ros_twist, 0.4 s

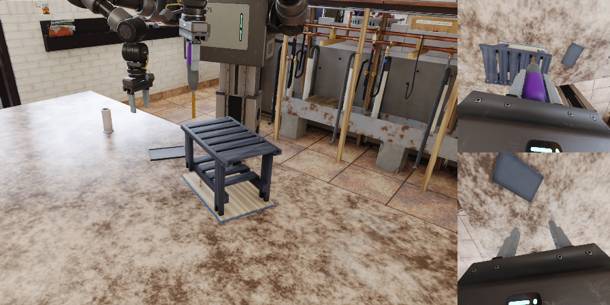R 401 -232 185, 0 -1 -100, 98 -17 0, 59. L 573 78 411, 2 -3 -100, -71 -71 0, 33. Base. Camera 1478 517 624, -85 -30 -44, -35 94 3

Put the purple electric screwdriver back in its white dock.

right_twist: {linear: {x: 0.000, y: 0.000, z: 0.000}, angular: {x: 0.00, y: 0.00, z: 0.00}}
right_gripper: {position: 0.060}
left_twist: {linear: {x: -0.008, y: -0.130, z: -0.022}, angular: {x: -0.01, y: -0.03, z: 0.00}}
left_gripper: {position: 0.000}
cmd_vel: {linear: {x: 0.000, y: 0.000}, angular: {z: 0.000}}
